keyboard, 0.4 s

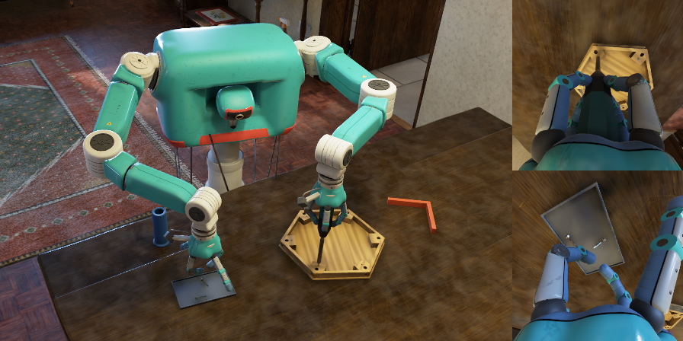R -91 1048 1017, 1 100 0, 75 0 67, 11, tips 0 -12 111, 96 0 109, 0 12 111, -96 0 108. L 210 921 1072, 1 100 1, -99 1 13, 26, tips 0 20 121, 19 0 122, 0 -20 122, -20 0 122. Base. Camera 1104, 2 58 81, 100 -4 0

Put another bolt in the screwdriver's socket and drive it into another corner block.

L> f4 x15 middle 0 0 1
